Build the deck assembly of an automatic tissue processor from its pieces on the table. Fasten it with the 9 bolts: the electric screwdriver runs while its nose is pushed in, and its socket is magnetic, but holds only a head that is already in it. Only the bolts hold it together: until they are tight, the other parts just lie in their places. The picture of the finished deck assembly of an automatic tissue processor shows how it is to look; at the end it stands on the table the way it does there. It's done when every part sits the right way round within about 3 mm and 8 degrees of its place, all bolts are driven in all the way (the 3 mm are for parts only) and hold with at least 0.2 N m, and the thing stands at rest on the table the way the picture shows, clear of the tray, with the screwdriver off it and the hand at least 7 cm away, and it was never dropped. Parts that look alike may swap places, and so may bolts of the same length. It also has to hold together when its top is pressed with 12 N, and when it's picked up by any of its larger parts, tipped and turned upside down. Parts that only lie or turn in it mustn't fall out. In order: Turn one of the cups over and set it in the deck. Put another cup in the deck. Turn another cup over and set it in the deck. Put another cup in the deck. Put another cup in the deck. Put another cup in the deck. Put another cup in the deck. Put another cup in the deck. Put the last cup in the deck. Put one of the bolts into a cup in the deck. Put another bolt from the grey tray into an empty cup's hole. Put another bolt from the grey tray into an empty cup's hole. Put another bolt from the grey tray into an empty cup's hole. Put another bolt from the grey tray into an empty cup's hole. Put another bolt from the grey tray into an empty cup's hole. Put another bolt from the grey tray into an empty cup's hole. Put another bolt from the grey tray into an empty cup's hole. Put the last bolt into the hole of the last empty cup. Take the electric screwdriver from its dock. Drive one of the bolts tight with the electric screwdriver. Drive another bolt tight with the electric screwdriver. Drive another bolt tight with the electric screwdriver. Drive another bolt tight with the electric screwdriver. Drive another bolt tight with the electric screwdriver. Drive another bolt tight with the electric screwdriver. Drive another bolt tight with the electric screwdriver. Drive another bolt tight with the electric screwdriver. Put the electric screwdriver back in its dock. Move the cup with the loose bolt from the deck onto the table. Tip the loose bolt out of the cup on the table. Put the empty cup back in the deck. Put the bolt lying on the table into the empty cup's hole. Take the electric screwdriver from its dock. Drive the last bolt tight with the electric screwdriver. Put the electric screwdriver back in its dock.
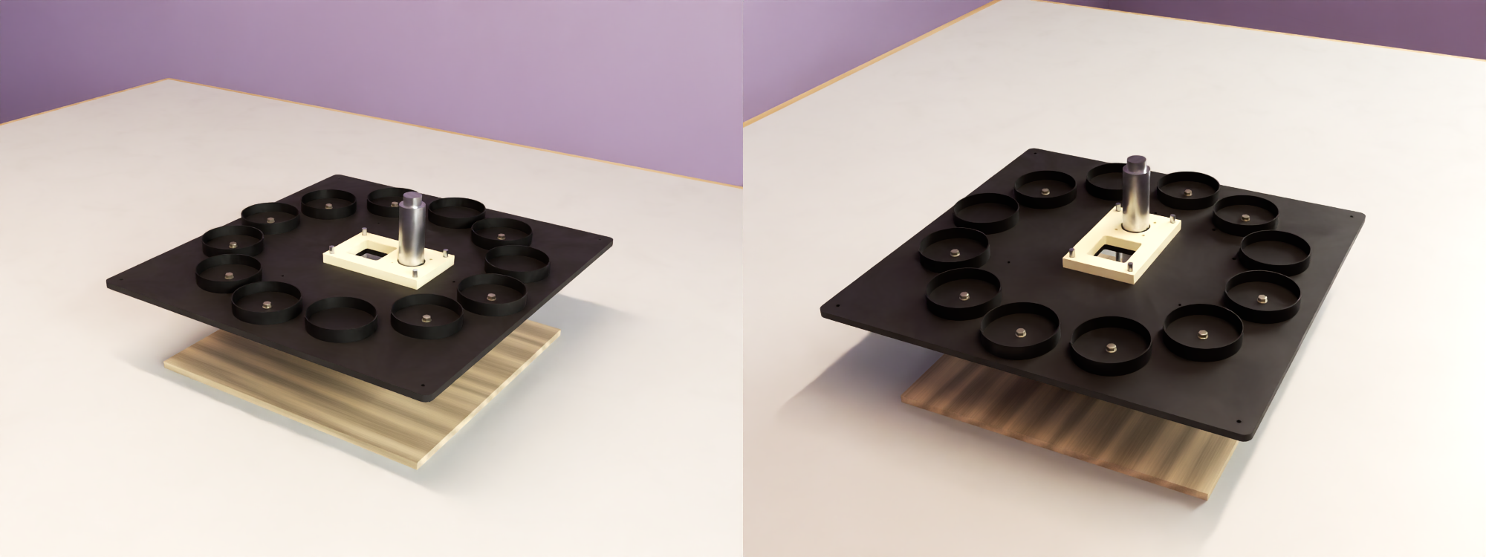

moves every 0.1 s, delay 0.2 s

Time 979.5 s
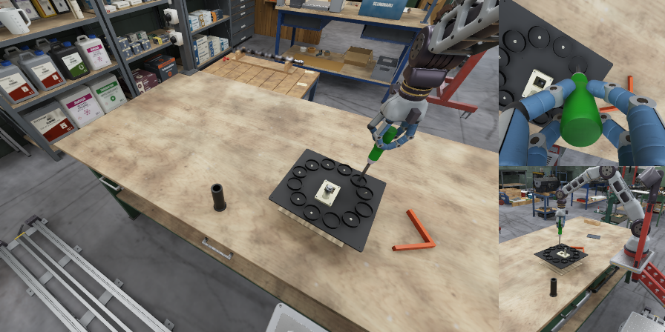C548 R598603364505600501600495494011t521486644i518513645m482504641r482495642e571492287 E530548

R500504500
hold
hold
hold
R500504500
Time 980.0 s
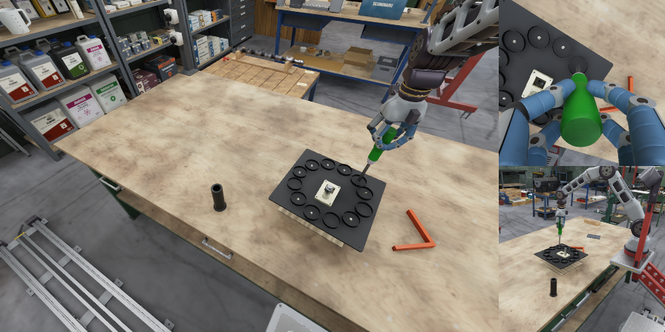C548 R598603365505600501600495494011t521486644i518513645m482504641r482495642e571492287 E530548

hold
hold
hold
R500504500
hold
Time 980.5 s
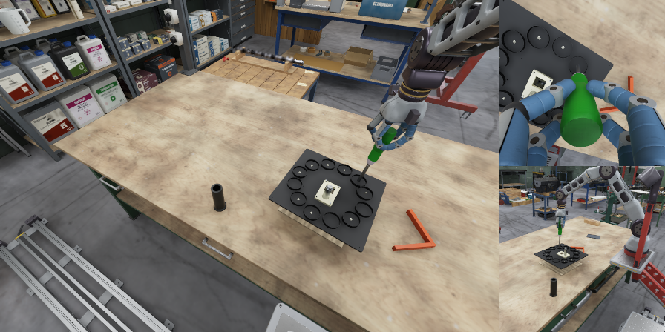C548 R598603365505600501600495494011t521486644i518513645m482504641r482495642e571492287 E530548

hold
hold
R499504500
hold
R500504499
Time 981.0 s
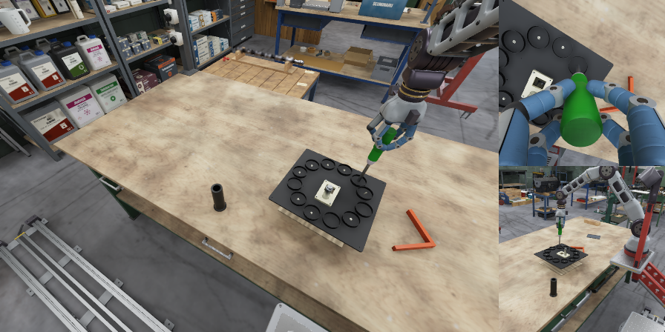C548 R598604365505600501600495494011t521486644i518513645m482504641r482495642e571492287 E530548

hold
R500504500
hold
R500504500
hold
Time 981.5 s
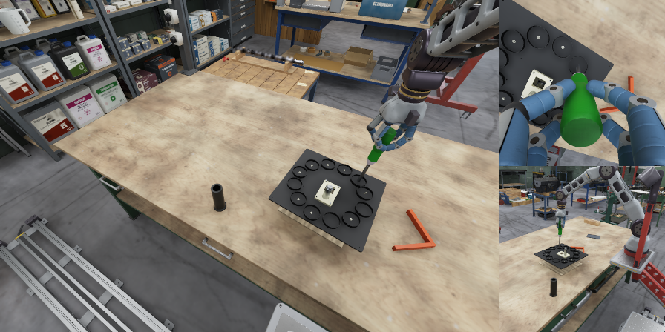C548 R598604364505600501600495494011t521486644i518513645m482504641r482495642e571492287 E530548

R500504500
hold
R500504500
hold
R500505500
